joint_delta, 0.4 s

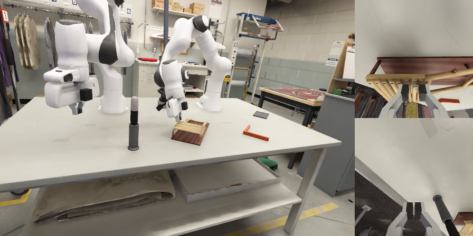R joints -30 12 14 129 -4 39 -66, 577 -506 171, 0 1 -100, -80 60 1, 3. L joints 94 41 -44 117 20 39 92, 454 -68 79, 16 21 -96, -79 61 0, 16. Camera 1293 -425 406, -87 36 -33, 35 93 10

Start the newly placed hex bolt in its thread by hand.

R501500499500497500502504 L388438589519609477388498
